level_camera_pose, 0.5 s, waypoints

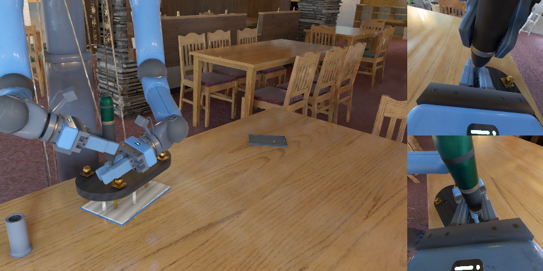R -209 358 793, 78 46 42, 46 2 -89, 30. L -223 434 782, -71 31 -64, -67 -2 74, 14. Base. Camera 573, 1 38 92, 100 -3 0
R448589448578546542546502411030 L444609445429531436433498574014 B500500500

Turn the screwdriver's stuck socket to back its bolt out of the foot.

R449589449576550541546503411000 L445608445432528432428496570000
